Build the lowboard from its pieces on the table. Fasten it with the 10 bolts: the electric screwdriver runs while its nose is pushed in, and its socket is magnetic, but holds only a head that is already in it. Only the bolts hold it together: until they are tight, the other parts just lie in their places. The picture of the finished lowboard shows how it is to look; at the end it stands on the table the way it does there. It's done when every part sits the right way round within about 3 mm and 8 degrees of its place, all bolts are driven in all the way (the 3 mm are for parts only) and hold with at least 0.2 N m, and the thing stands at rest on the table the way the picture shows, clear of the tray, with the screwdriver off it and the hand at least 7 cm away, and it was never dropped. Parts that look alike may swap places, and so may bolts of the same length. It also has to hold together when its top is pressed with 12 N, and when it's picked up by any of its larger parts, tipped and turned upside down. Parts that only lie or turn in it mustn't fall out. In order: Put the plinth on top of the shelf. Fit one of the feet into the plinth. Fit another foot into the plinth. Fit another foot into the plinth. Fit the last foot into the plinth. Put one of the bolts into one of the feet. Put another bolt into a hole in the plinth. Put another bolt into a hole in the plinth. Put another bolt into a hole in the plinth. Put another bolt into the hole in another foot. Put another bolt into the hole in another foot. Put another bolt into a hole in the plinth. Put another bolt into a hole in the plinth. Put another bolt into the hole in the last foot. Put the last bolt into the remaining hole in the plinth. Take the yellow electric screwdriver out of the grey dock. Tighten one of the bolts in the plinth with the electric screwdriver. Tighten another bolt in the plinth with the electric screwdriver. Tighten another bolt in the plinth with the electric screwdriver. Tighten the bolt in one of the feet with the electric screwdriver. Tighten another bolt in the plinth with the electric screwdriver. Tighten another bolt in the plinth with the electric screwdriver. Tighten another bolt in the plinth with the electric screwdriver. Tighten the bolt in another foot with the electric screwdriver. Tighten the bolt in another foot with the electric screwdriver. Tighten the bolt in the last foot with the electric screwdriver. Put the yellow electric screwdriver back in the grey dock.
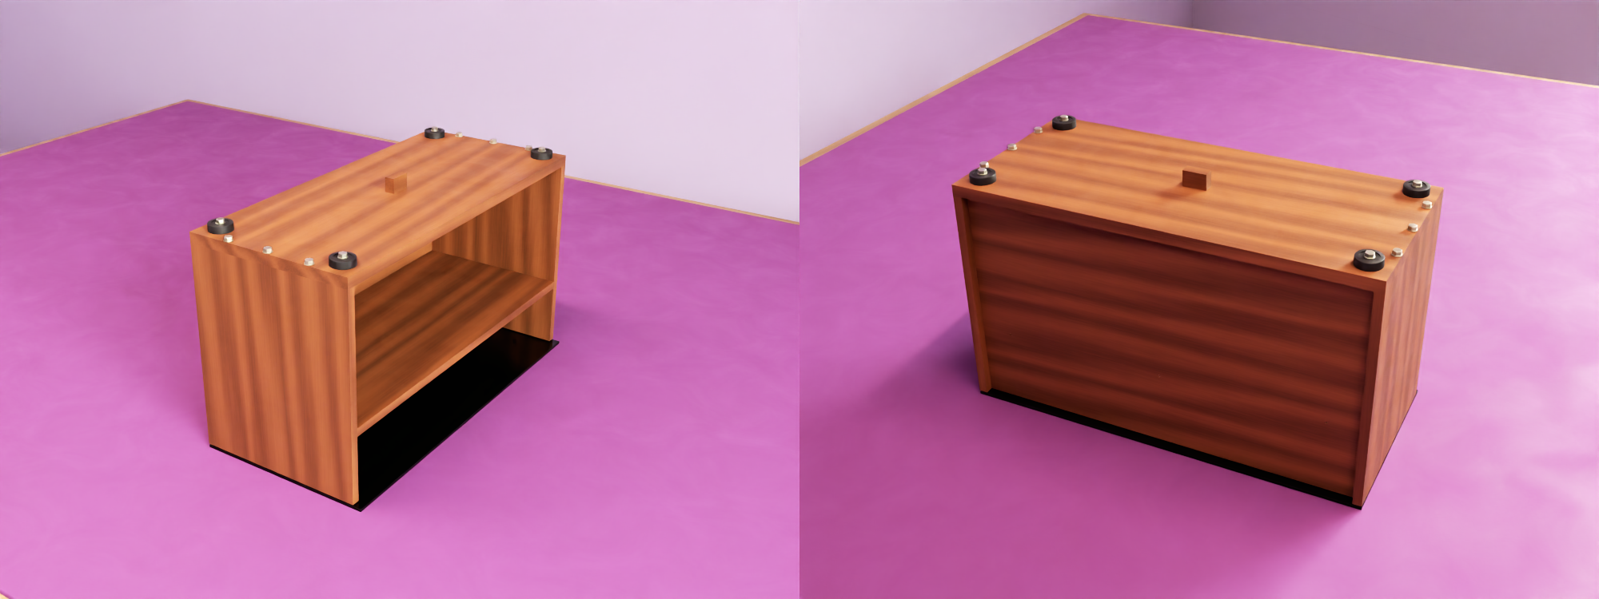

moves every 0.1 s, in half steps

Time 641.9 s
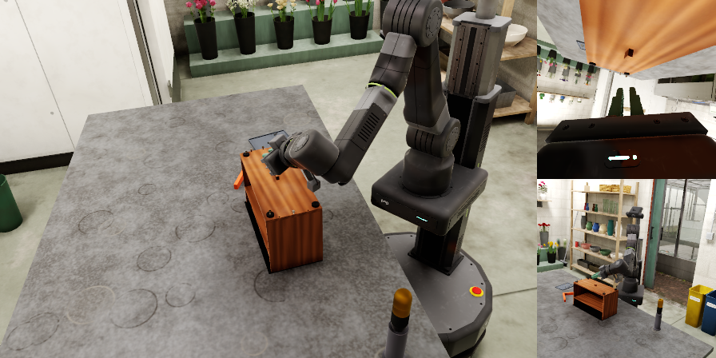C537 R488653490455549575426526438010e572575498

R499504607486510470500
R499510604483510473500
R499512604481510474500
R499512604480510475500
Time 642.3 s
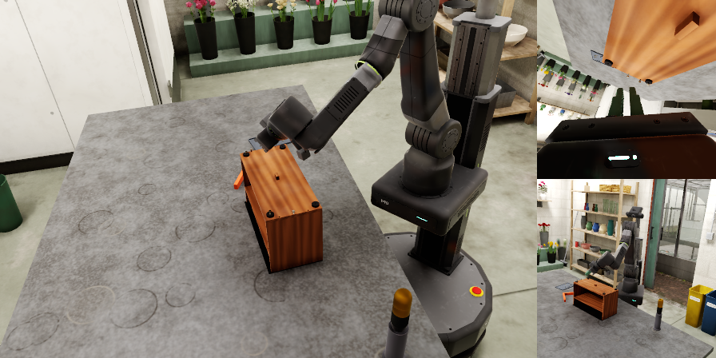C537 R487655515475567570428536440010e572571510

R498514602478510476500
R499518601478510479500
R501524600478510482500
R500530598477508485500
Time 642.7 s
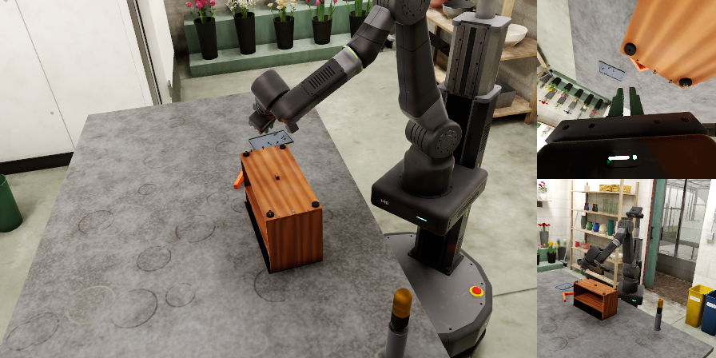C537 R487660537492580559430537439010e570570519

R499534594477508488500
R499536591476508489500
R501538590475506492500
R499540588477506493500
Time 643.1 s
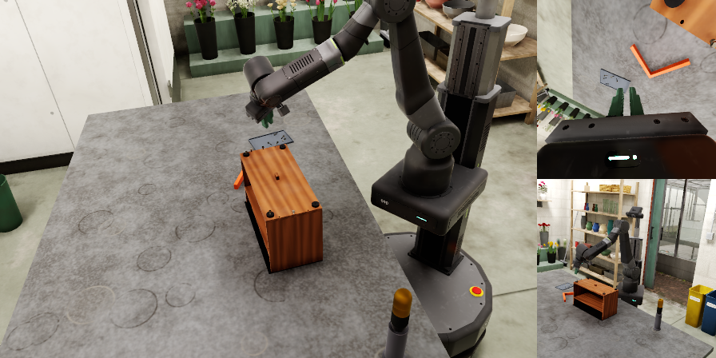C537 R486668557502590543430532437010e565571528

R496544583478504495500
R491552584477504498500
R490556586476504499500
R491558587477502500500
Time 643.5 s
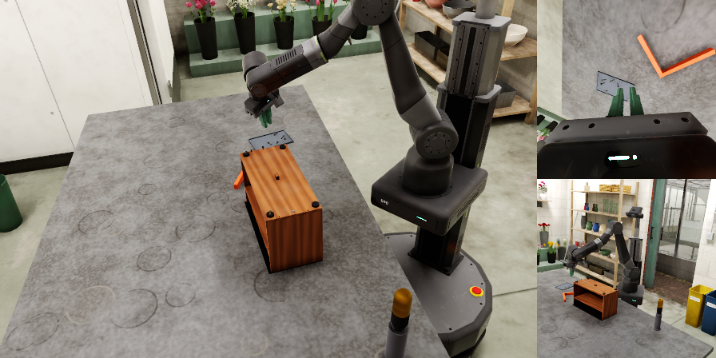C537 R484677573505595529429524434010e556575538

R493560583478500502500
R496562575480498504500
R497566569481498505500
R500568567482498507500
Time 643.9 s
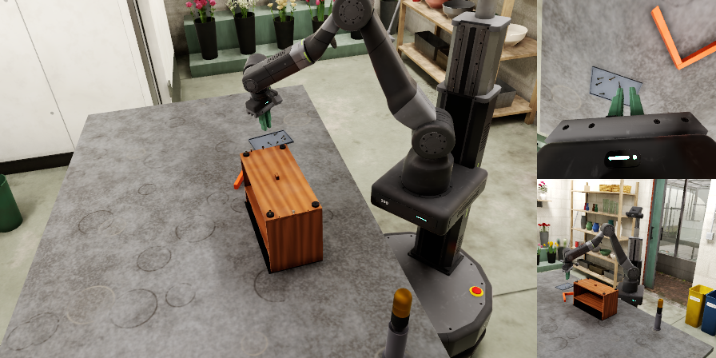C537 R482692592504599512429511431010e547582550

R501572561482498507500
R499572550485496507500
R498562532489498506500
R500544516
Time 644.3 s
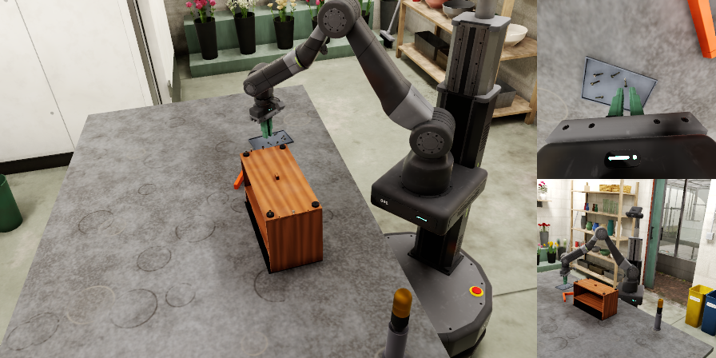C537 R482707603500600500430500429010e540590561

R501526504
R500510500500498500500
hold
R502498499
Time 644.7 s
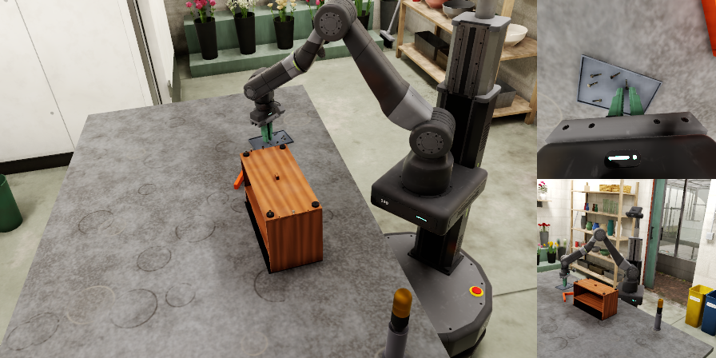C537 R482711604499600500430499428010e539592562

hold
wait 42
R502500499
R499506498
R499510498
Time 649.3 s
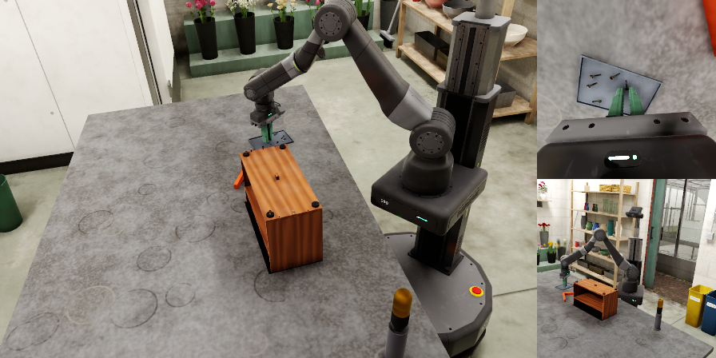C537 R482712604500600500430500428010e538592562

R499512498
R500510500
R502508499
R503506500
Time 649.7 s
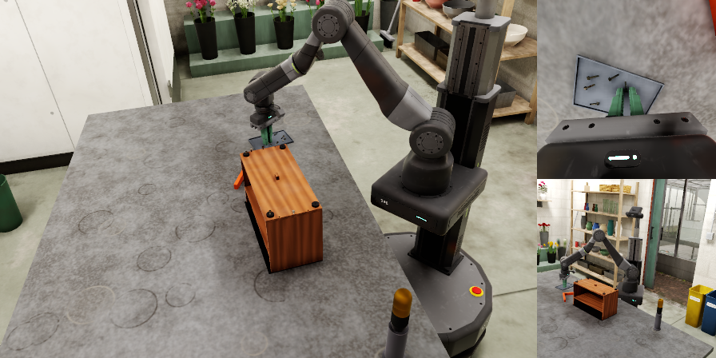C537 R481714604499600500430500428010e537593563

hold
R502502499500500500490
hold
hold
hold
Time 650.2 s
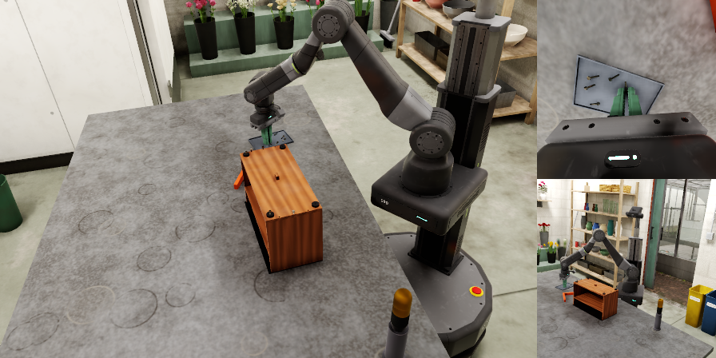C537 R482714604499600500430500428006e537594563

R502502499
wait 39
R502500499
R502490499
R502482499
R502476499
R500476497
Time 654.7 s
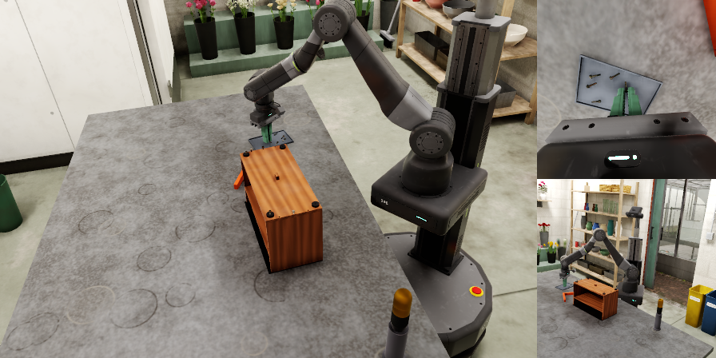C537 R482711604499600500430500428006e538592562

R502478493502502499500
R507472484505504496500
R510452471509506495500
R513432459512506496500
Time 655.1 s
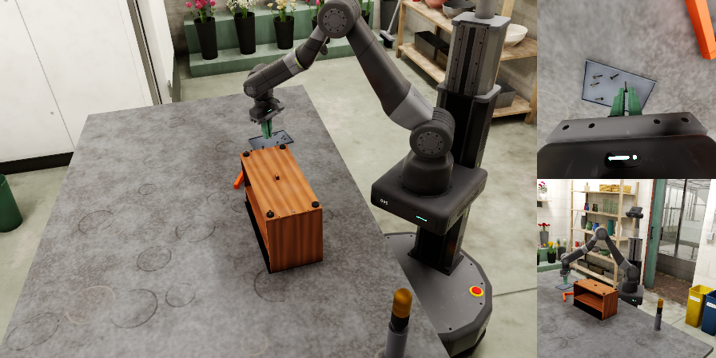C537 R483704601501600503428503430006e542588558

R516426446515506493500
R518426439518508493500
R517426432518508493500
R517428429519506495500
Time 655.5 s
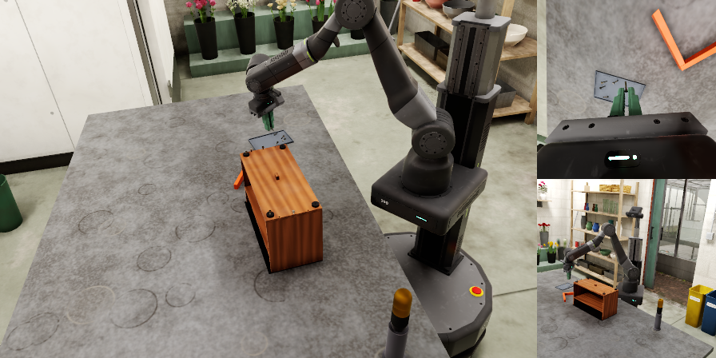C537 R486689588506599515425514435006e551579546

R519434425520504496500
R524436421520502496500
R525440420522502498500
R524444419521500501500
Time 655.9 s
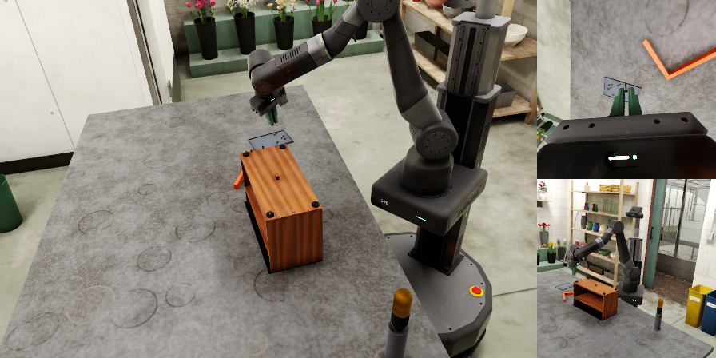C537 R490675572508595530424525440006e562573535

R524448416523498502500
R525450413524498504500
R522454413523496507500
R519460412523494510500
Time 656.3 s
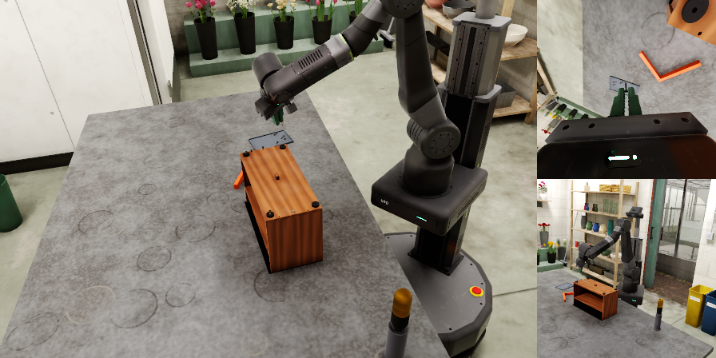C537 R495664553504589546424533444006e572569527

R517462409523494510500
R517464409523492512500
R521468408523490515500
R527472406524490517500
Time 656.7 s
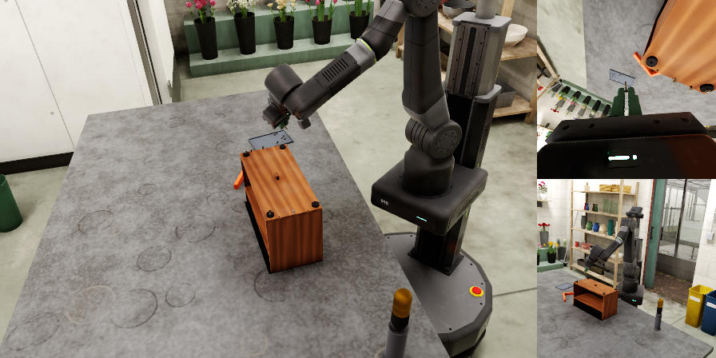C537 R498657534493579561424535445006e579567520

R527476403524490520500
R524480403522488521500
R524484403520488522500
R524488403520488525500
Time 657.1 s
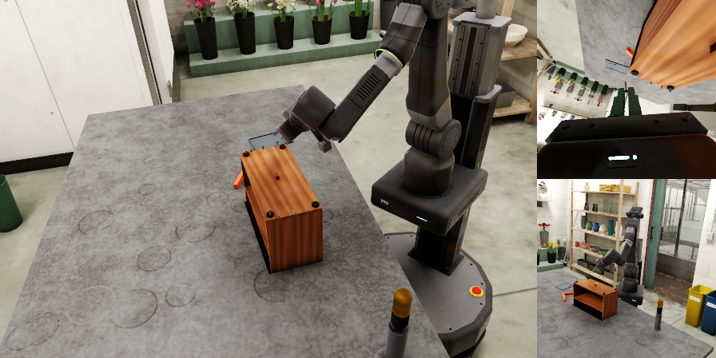C537 R504652513476566572423532444006e583567513

R522490400520486528500
R521494398518486529500
R520500401515486531500
R517504404514486533500
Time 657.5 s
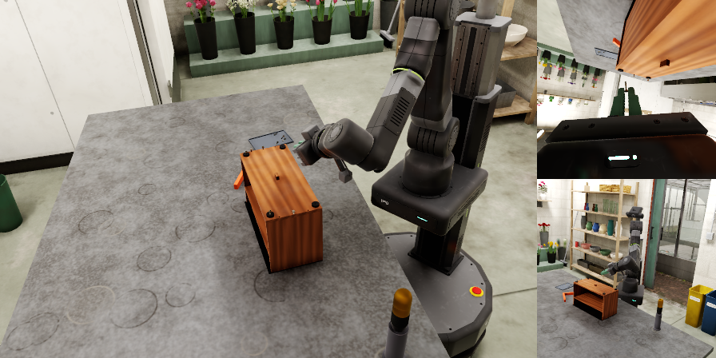C537 R508651491456548576423523440006e584570501

R517508404514486533500
R517510406512488531500
R514512425509490526500
R507514442505492522500
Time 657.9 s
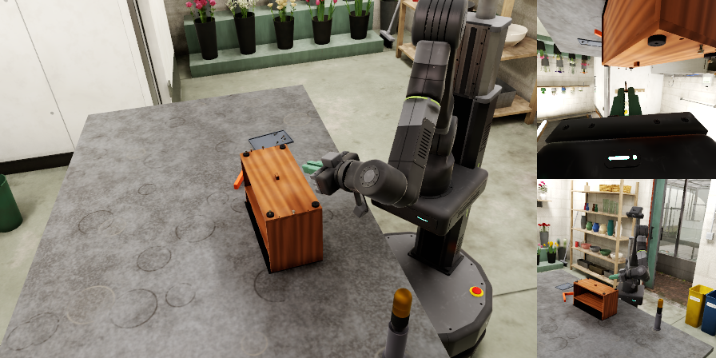C537 R512653471440530574425511435006e584576486

R505514452504492517500
R506514454504492517500
R511522453505492519500
R512528457505492519500
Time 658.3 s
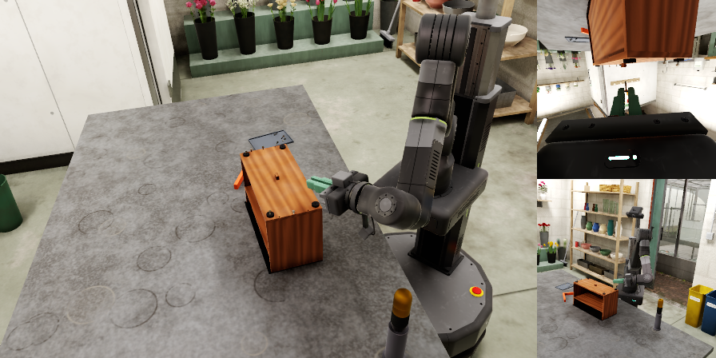C537 R513657461433519572428503431006e583582476

R508530475
R503524495501498504500
R500514503
hold
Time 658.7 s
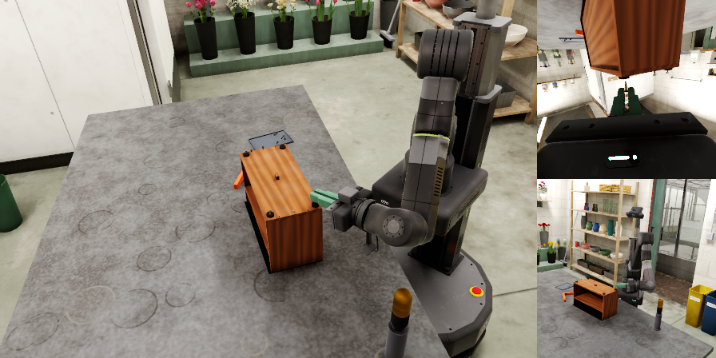C537 R514662457430514570429500429006e583587470

hold
hold
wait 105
R503500503
R504504505
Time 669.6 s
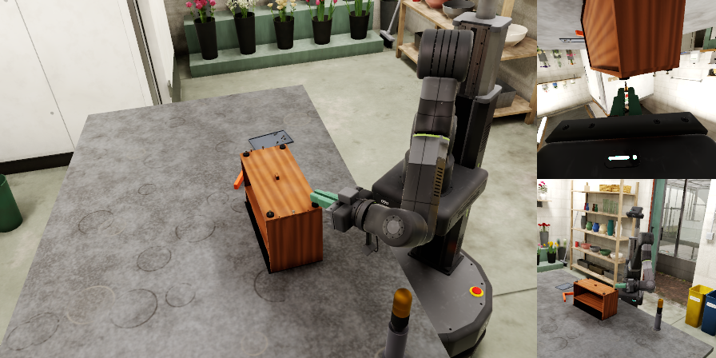C537 R515662457430514570429500429006e583587470

R503506503
R500506503
R500504503
R501504504
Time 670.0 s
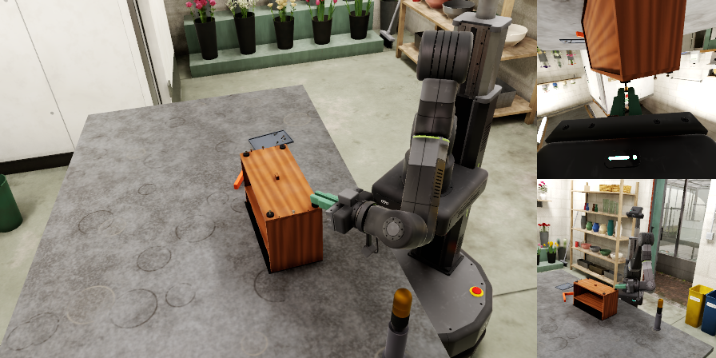C537 R515664458430514570429500429006e583587469

hold
R501500502
hold
hold
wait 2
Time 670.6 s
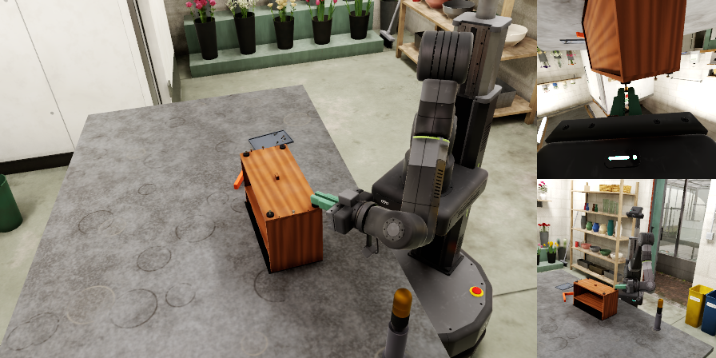C537 R515664458430514570429500429006e583587469

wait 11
R498500501
R496500501
R496500501
R497502503
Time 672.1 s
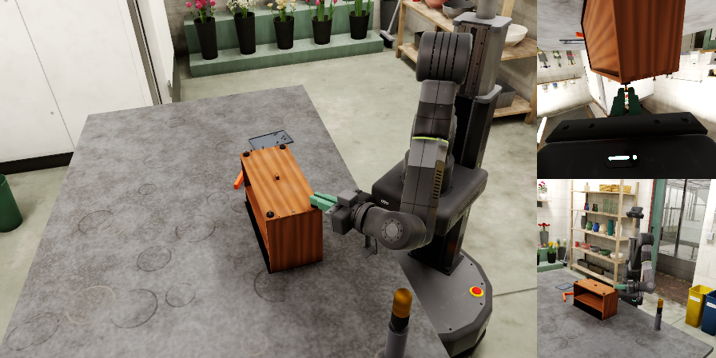C537 R514664457430514570429500429006e582588469

R500504503
R500506503
R500504503
R500502503
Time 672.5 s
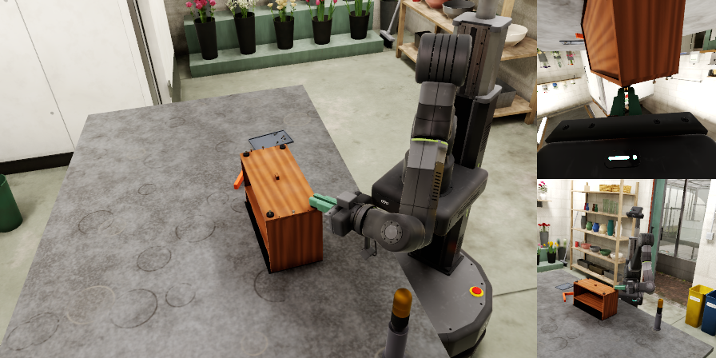C537 R514665457430514570429500429006e582588468

R501502502
R501502502
hold
R500502503
